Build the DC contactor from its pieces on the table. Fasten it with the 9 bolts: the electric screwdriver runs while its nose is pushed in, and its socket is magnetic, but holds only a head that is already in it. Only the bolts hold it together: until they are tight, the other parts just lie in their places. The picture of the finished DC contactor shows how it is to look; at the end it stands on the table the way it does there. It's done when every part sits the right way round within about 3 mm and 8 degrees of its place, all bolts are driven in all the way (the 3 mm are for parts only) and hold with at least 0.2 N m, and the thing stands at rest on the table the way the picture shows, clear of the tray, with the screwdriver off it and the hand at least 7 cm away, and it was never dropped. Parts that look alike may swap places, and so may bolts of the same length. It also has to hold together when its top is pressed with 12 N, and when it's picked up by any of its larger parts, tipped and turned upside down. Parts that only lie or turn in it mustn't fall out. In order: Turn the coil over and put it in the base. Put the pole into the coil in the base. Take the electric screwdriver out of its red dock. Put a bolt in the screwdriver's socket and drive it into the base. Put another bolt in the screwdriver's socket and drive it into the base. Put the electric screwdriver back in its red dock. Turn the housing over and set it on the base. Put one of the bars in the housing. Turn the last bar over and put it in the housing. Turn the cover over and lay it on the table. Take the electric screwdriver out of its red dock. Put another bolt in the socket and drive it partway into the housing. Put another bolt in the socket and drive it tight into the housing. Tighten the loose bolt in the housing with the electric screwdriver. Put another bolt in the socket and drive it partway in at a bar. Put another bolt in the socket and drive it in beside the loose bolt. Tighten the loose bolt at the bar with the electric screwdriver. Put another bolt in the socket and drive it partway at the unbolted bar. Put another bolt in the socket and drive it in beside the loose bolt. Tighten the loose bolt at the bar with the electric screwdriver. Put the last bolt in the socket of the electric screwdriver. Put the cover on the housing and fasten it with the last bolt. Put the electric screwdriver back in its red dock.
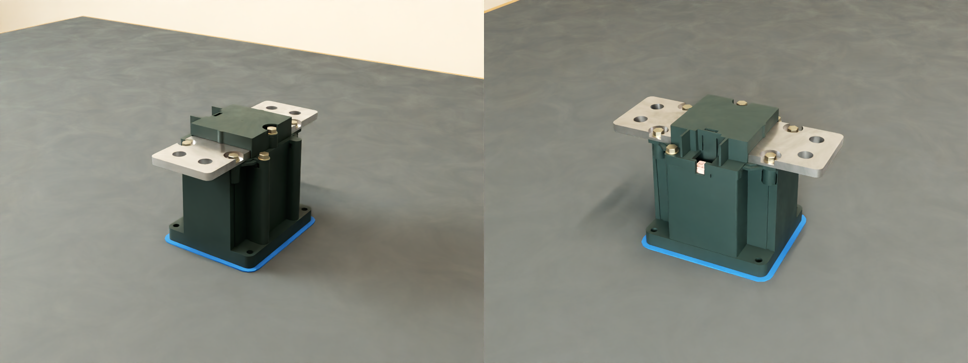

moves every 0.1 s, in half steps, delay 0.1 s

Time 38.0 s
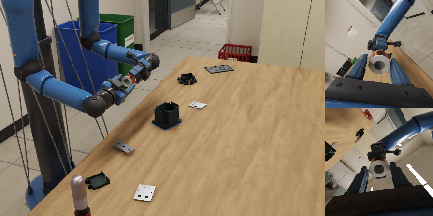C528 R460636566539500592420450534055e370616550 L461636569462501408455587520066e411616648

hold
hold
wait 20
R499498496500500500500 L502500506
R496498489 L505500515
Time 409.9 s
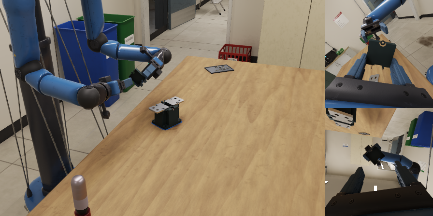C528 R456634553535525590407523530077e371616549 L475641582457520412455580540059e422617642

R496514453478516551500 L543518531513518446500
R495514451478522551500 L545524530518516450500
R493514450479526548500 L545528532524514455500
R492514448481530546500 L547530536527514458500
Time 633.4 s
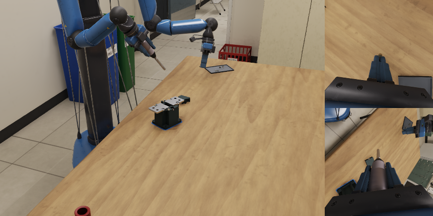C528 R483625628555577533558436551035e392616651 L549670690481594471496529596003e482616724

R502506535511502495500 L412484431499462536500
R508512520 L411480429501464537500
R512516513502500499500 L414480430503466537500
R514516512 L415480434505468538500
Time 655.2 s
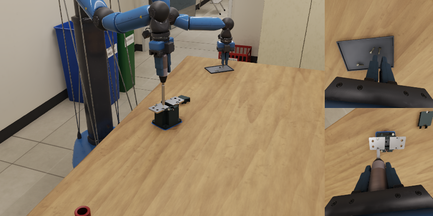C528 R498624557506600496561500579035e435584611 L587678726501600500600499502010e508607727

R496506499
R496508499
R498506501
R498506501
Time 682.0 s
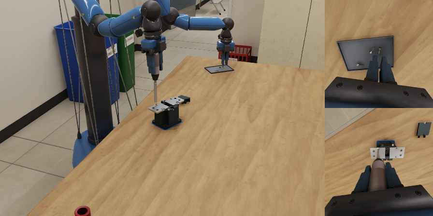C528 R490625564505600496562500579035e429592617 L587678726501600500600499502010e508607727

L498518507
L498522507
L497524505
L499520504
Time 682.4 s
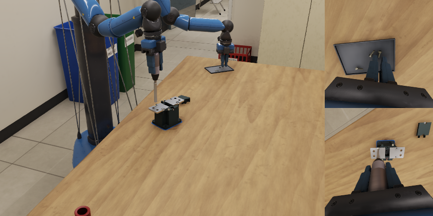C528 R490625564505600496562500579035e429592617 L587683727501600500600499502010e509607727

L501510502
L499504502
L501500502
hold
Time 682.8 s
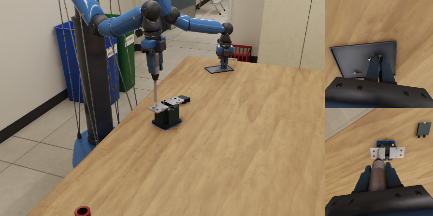C528 R490625564506600496562500579035e429592617 L587685728501600500600499502010e509606727

L500500500
hold
hold
L500500500500500500497
hold
L500500500499500498508
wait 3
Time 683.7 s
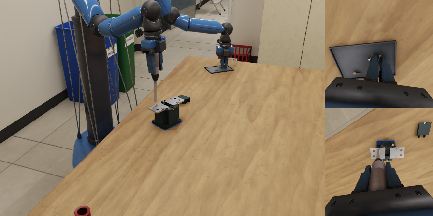C528 R490625564506600496562500579035e429592617 L587685728501600500600499502010e509606727

L500500500500500500508
hold
hold
L501500502500500500497
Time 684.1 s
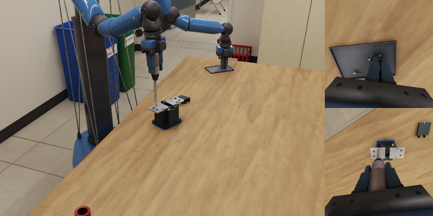C528 R490625564506600496562500579035e429592617 L587685727501600500600499502007e509606727

hold
hold
hold
hold
L500500500500500500508
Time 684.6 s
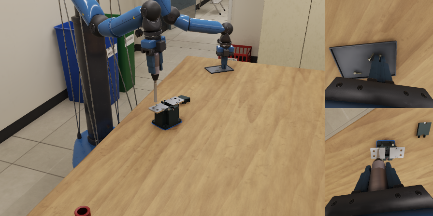C528 R490625564506600496562500579035e429592617 L587685728501600500600499502003e509606727

hold
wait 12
R500498506502500499500 L500496500
R497498518503502497500 L500490500
R495496533503504491500 L497480497500496500500
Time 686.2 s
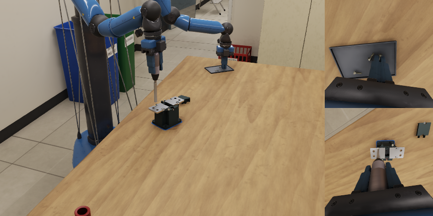C528 R490625565506600497562499579035e429593618 L587684727501600500600499502003e509606727

R495494552508504485500 L488474489498490501500
R491498574513506481500 L475470479494480502500
R486502592516508476500 L460468466489466505500
R486502603517508474500 L448470453488454510500
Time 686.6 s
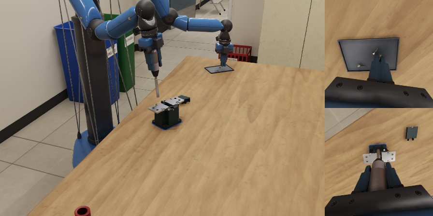C528 R489625579518598503564486575035e420602626 L583679724500600497599500515003e503609726

R487500607521508475500 L436476440487444512500
R489500606525508473500 L425480433484436515500
R489498606526508475500 L419482428486434521500
R487496609526508477500 L419484427487434525500
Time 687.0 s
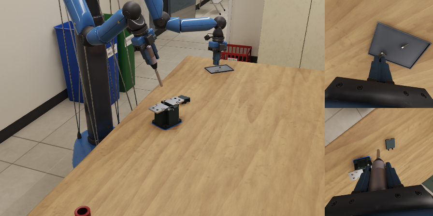C528 R486626599536592514564465568035e410610636 L570674712495599487586511550003e494613725

R487496609529506479500 L419484427490434528500
R487496602529506479500 L417484427493436531500
R486498590528506481500 L418484429494438533500
R489498574523504487500 L419486428497438537500
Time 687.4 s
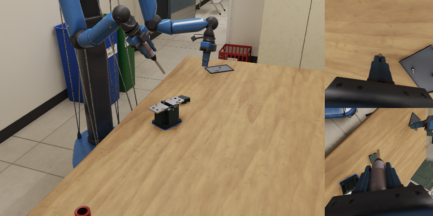C528 R483625625553579531559439553035e393616651 L550670694484595473542531585003e480616724

R494500556518502490500 L421484426500440540500
R499504538513502494500 L421482426503442543500
R505510524 L420484424507444544500
R511512515 L419486427512446545500
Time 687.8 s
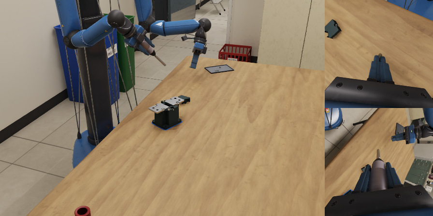C528 R482626636559571538556430545035e387617656 L532666678471589464489534593003e473617725

R512514513 L418484431514450546500
R511514509499500498500 L423484440513454544500
R511512507 L434486449514462538500
R508508506 L450488459511472530500
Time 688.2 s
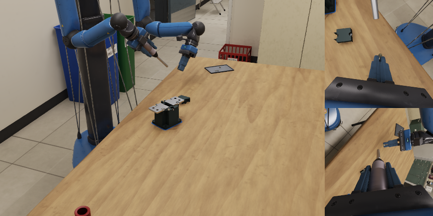C528 R485630638559571538556430545035e387617656 L517663665458582460452517586003e470617725

L466492471509480522500
L480496483505488515500
L492498494502496506500
hold
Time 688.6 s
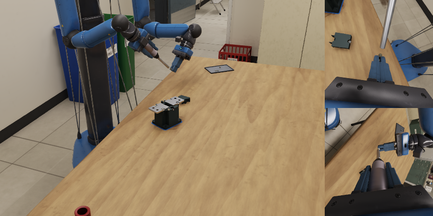C528 R486631639559571538555430545035e387617656 L508661658450576459437501577003e470617725

L500500500
hold
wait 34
R501498502
R506502505
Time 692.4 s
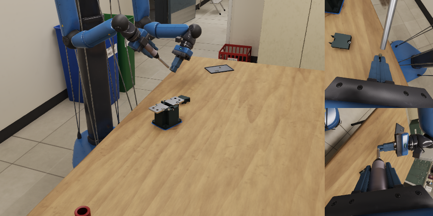C528 R486631639559571538555430545035e387617656 L508661658451577459437501577003e470617725

R508506506
R506504506
R506504506 L500498500
R506506506
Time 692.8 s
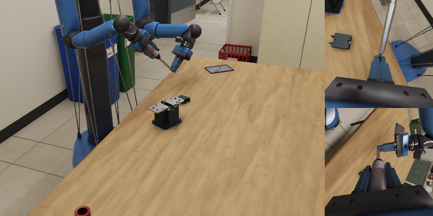C528 R488633640559571538555430545035e387617656 L508661658451577459437501577003e470617725

R506506505
R506506505
R506508506
R506508506
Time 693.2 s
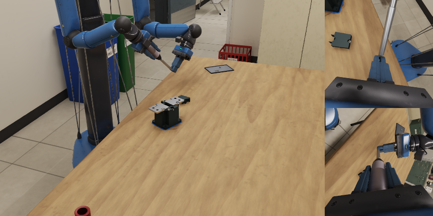C528 R489634641559571538555430545035e388617656 L509662658451577459436501577004e470617725

R506506506
hold
R503504503
hold
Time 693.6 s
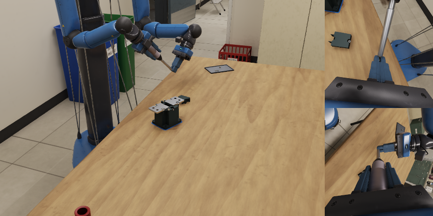C528 R489634641559572538556430545035e388617656 L509662659451577459437501577003e470617725

R502502506
hold
R499502504
R499504502
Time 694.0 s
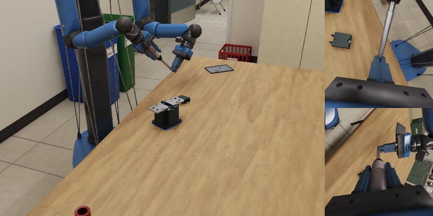C528 R489634642559572538556430545035e387617656 L509662659451577459437501577004e470617725

hold
R503502503
R503500503
R500496500
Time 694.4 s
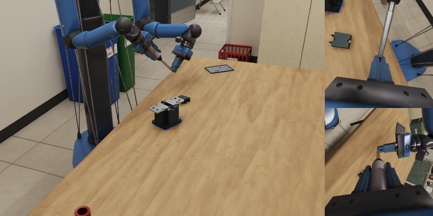C528 R489635641559571538556430545035e387617656 L509662658451577459437501577003e470617725

R496496499502500499500
hold
R499498502
hold
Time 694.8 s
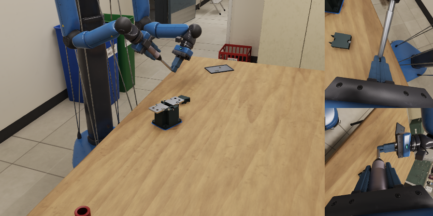C528 R489634641559571538556430545035e387617656 L508661658451577459437501577003e470617725

hold
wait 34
L498500499500500500519
hold
hold
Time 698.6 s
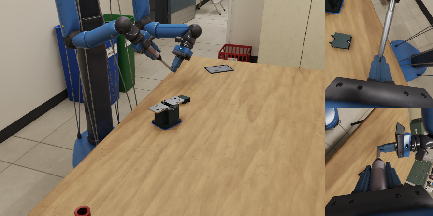C528 R489634641559571538556430545035e387617656 L508662658451577459437501577003e470617725

hold
L498498501
hold
hold
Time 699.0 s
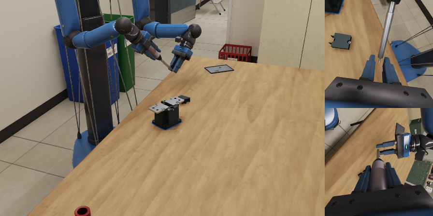C528 R489634641559571539555430545035e387617656 L508661658451577459437501577022e470617725

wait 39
R497494497 L503496503
R496490493 L508492506
R496484480496498501500 L517490516501498498500
R498478467490498503500 L527492525505496496497
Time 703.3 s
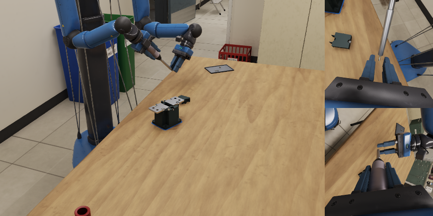C528 R489633641559571539555430545035e388617656 L509661659451577459437501577022e470617725

R506472450485496507500 L541496538510494493500
R515466435481496508500 L553500549514494490500
R523466420476494511500 L562510558517492486500
R529466412471492513500 L571518566523488485500
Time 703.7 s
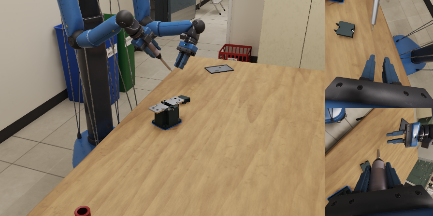C528 R490627627554579531557439555035e400615647 L520660669458583463433499574019e473617724

R533470408471492515500 L574520571524488482497
R531474411474494518500 L573520576524488482500
R528480414475494522500 L572520576526488482500
R527488416477492526500 L572520576525488480500
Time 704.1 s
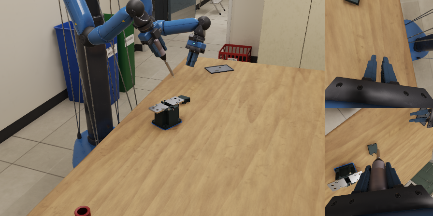C528 R496621610543589518560457568035e413609638 L534664682470591473427496568016e476617724

R525494419479494527500 L572520576523488480500
R524498421482494529500 L572522578524488482500
R521504426484494528500 L572520578526488482503
R518508436484494524500 L572520576526488482500
